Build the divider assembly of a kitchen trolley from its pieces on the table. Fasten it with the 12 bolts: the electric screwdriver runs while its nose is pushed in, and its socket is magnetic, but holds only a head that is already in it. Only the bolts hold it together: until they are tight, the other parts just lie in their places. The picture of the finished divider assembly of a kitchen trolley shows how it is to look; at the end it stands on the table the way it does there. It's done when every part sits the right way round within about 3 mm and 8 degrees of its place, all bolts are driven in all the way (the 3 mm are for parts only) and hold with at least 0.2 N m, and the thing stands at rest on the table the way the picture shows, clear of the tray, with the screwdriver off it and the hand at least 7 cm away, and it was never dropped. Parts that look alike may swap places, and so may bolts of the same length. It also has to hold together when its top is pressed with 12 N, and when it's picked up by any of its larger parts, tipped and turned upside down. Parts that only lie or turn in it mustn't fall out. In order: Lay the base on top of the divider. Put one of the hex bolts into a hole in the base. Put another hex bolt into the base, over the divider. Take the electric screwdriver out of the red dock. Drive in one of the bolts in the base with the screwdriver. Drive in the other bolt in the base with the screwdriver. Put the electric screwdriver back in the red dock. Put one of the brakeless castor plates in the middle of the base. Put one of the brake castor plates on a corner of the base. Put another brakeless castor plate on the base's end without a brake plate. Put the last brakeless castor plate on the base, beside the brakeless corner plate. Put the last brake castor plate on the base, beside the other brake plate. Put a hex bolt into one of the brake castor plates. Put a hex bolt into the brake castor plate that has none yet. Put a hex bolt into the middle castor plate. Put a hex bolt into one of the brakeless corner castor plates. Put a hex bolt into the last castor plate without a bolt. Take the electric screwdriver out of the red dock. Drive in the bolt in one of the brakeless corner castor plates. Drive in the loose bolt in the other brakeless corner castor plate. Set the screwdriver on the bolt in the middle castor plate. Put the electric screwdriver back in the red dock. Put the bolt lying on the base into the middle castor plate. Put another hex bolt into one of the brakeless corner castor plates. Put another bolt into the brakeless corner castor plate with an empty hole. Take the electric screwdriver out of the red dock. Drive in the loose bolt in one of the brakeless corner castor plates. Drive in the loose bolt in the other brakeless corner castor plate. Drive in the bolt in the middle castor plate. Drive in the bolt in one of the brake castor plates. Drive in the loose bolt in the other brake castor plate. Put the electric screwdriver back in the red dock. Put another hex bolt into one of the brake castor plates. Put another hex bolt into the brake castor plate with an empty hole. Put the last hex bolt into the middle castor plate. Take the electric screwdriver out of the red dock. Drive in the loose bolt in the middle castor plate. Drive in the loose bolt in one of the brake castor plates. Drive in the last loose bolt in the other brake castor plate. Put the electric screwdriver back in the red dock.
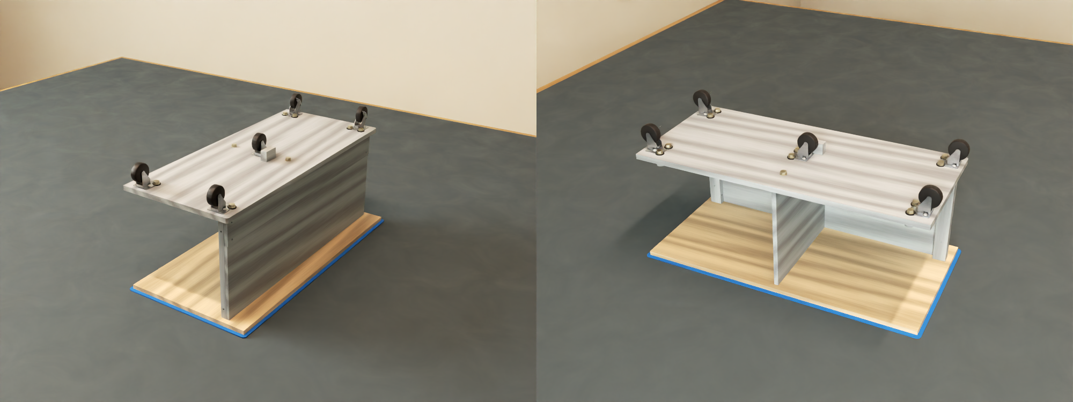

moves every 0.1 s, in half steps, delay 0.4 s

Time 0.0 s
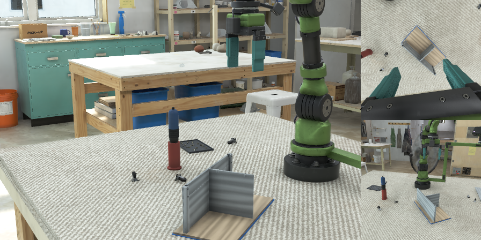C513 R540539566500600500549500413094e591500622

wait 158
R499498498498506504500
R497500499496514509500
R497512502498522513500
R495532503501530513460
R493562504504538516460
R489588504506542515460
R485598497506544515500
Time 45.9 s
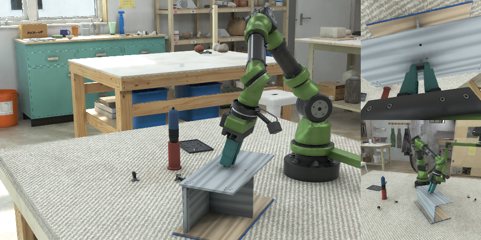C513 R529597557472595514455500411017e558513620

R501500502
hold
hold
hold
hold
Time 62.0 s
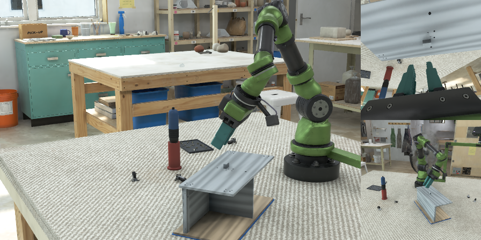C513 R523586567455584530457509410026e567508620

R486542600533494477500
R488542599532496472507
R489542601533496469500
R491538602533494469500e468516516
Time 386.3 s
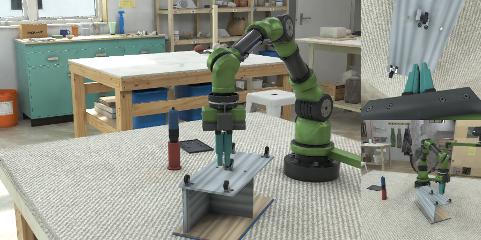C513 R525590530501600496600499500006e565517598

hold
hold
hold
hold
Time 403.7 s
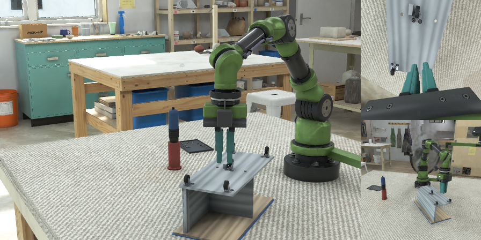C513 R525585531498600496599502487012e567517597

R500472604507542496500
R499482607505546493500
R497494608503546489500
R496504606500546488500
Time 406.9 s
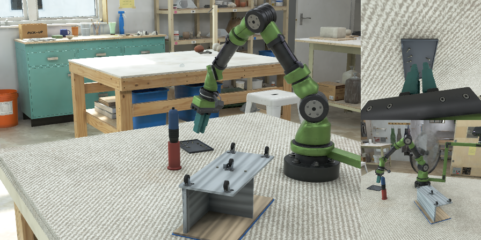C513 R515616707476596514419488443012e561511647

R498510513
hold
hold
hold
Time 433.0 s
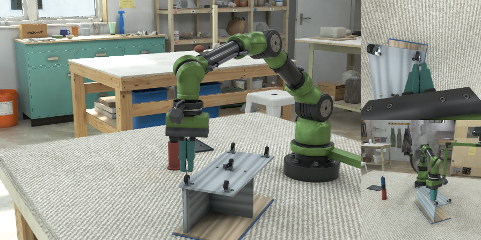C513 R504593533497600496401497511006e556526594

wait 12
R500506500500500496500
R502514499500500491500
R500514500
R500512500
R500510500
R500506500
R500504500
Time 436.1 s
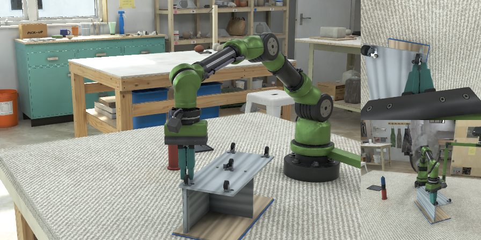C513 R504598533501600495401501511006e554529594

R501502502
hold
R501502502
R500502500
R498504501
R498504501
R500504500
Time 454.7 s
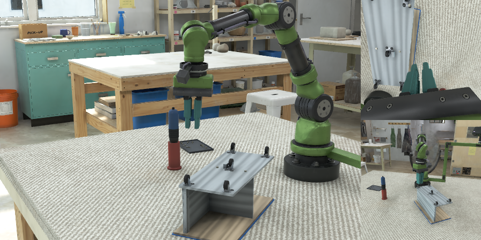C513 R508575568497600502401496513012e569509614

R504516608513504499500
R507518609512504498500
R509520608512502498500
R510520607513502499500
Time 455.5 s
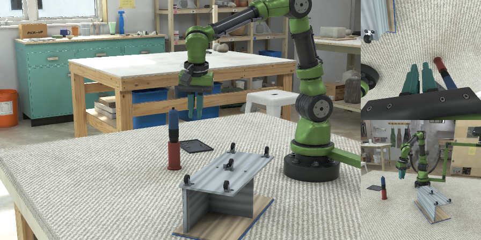C513 R511580616498598519401494516012e583501627

R523518604512504498500
R525524603512504498500
R525530603511506496500
R522534603513506495500
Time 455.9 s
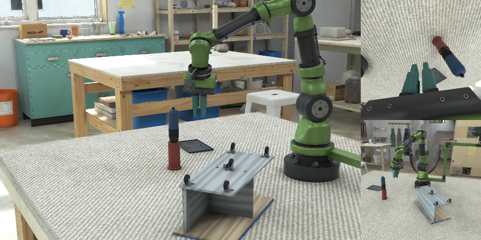C513 R515584640500596528402494518012e587500631

R518540600513506495500
R515548595513508495500
R512556590513510495500
R507564586511510496500e434522522
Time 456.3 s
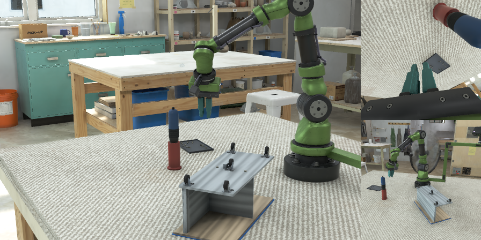C513 R520590663503593536402495521012e587500633

R502568580511510496500
R499570570510510494500
R498568561510510494500
R496560549509510495500
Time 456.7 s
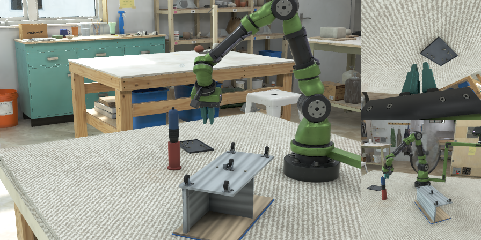C513 R524602684510589545404497527012e578503636

R493552536505508497500
R494538526504506500500
R494526517504504500500
R495514507
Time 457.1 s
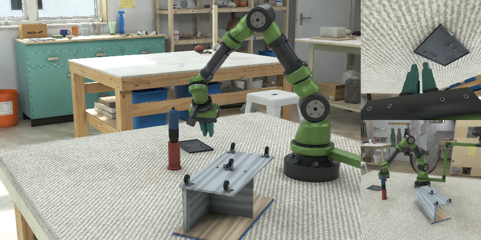C513 R524617699518585550406500535012e561511641

R498504501
hold
hold
hold
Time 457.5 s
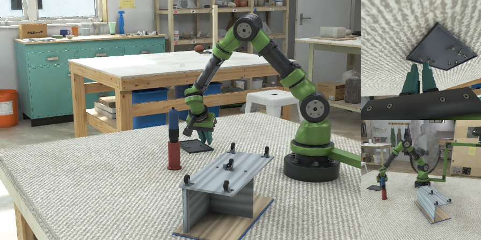C513 R523625705522583552408500539012e551518643

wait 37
R500500500500500500503
R498502501500484500500
R497504502500464500500
R498506501500466500500
R500508500500484500496e505496504
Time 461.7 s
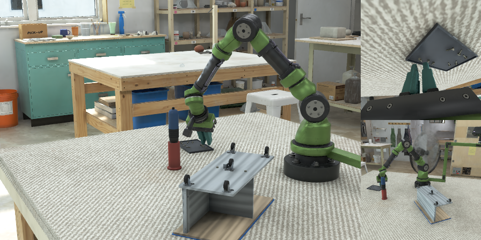C513 R523625705522583552408500539012e551518643

R500508500
R500508500
R498506501500502500505
R498504501
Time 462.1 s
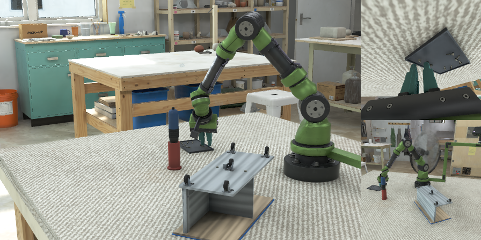C513 R523626705511583555402500519015e553517642

hold
R497502499
R497502499
R499504498
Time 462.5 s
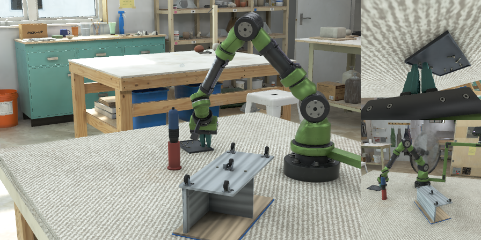C513 R522627705511583555402500520010e552517643

R502506499
R502504499500500500490
R500502500
hold
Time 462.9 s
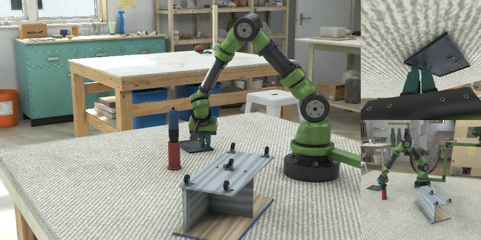C513 R522628705511583555402500520010e552518643

hold
hold
hold
hold
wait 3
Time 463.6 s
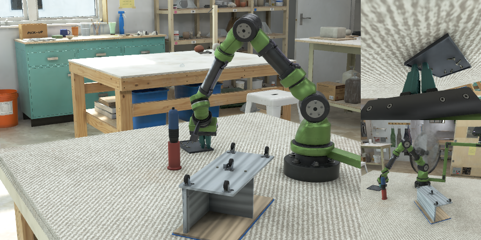C513 R522628705511583555402500520010e551518643

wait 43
R500500500
R500496500
R500490500
R501484497
R500472488498496501500
R497460474498494501500
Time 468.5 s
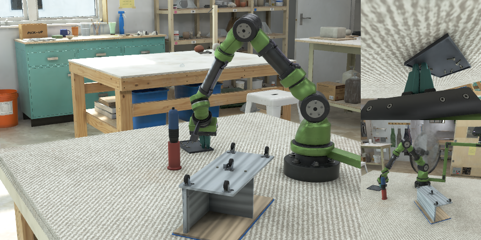C513 R522628705511583555402500520006e551518643

R492444458498492504500
R492434445496488505500
R489430433496486505500
R487432425497486502500
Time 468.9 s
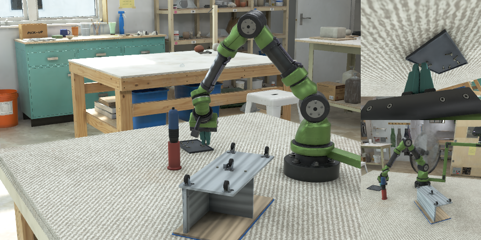C513 R522623703509583555402499518006e554515642

R487438417497484502500
R487442413496480505500
R487450408496480505500
R487456404498480504500
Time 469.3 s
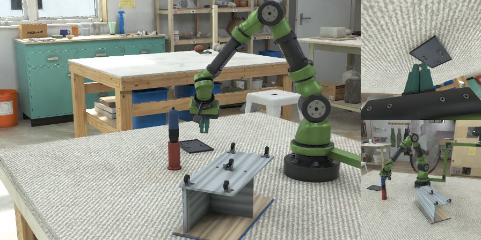C513 R520608690501585553400496509006e568506637

R487462401498478504500
R488466399497476502500
R490470398497476502500
R492474397498476504500
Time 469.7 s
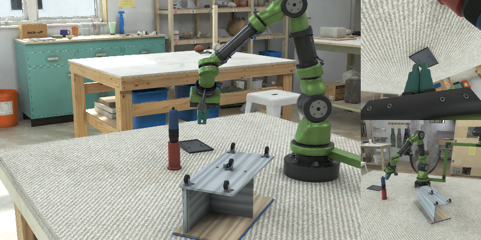C513 R517596670491586550400493494006e583501633

R496480396499474503500
R498484395499472503500
R502486395498472501500
R509488396498470501500
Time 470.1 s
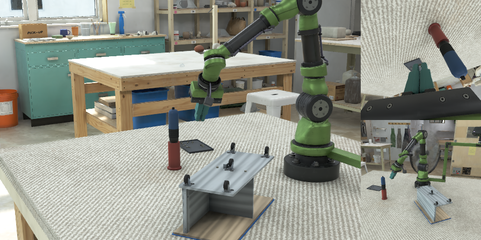C513 R514589647480587546403490476006e591500632

R516492394499470503500
R520494394501470502500
R524496397502468499500
R527498397502466499500
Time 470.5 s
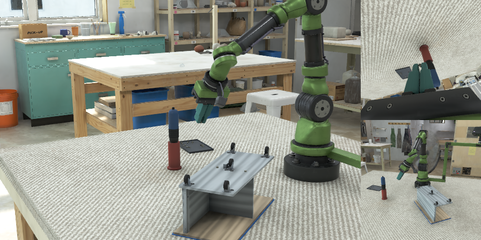C513 R514585624469586540411489456006e594499630

R529504398504466500500
R533510401504466500500
R532520408506464499500
R530528416509466500500
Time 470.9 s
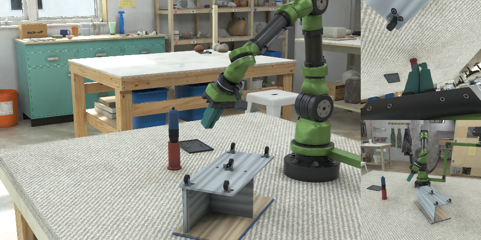C513 R519584600460586532424489436006e594499628

R525534431509470500500
R519536448509474500500
R512534465508480498500
R506528478506486499500
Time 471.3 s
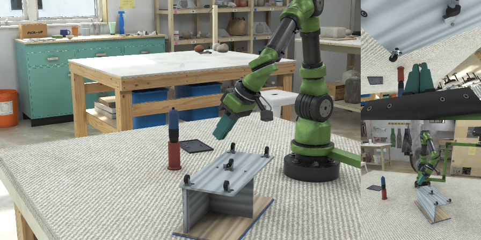C513 R526587579452584525444493417006e591500623

R501520490503492501500
R501514497
R500508500
R501506502
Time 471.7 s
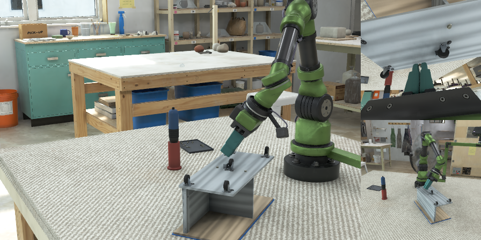C513 R529594569449583522459499409006e585503615

hold
R500502500500500500515
R500500500500500500506
R500500500
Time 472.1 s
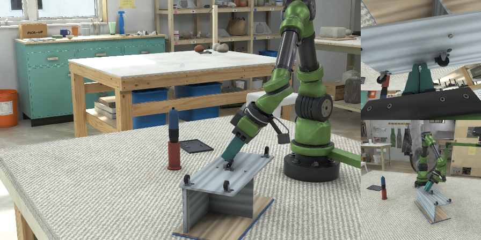C513 R529597568448583521461500408006e584504613

hold
hold
hold
hold
hold
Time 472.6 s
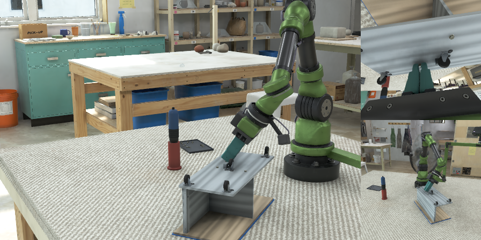C513 R530598568448583521461500408011e584504613

hold
hold
hold
hold
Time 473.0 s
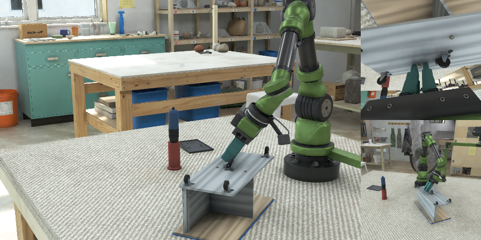C513 R530598568448583522461500408012e584504613

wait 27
R500500500502500503500
R501496502507500517500
R501494502512498530500
R500496500514498536500
R502496499515498538500e492516461
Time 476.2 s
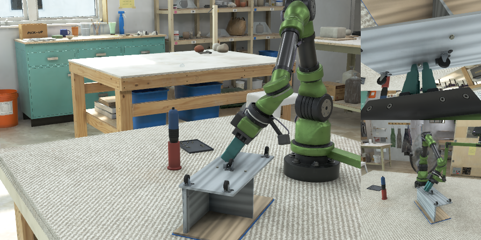C513 R529598568448582522461500408012e584504613

R502496499515498538500
R502498499514500536500
R503500498514500536500
R503500498515500538500
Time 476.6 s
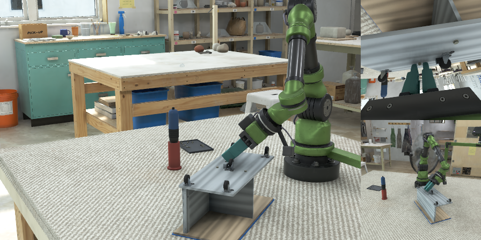C513 R530597568431567528462500407012e584505609

R503500501515500538500
R502500499513498532500
R500502500507500517500
hold
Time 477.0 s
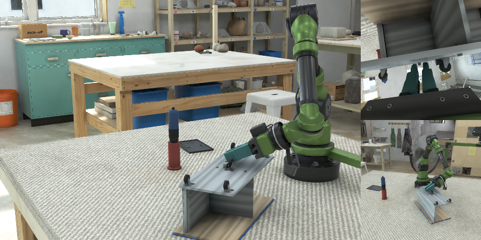C513 R530596568415541534463500407012e583510598

R500502500500500500500
hold
hold
hold
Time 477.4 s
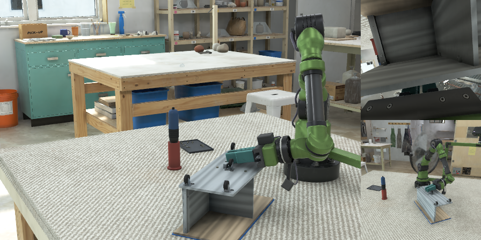C513 R530596568409522536463500407012e584516587

R500502500499500498488
hold
hold
hold
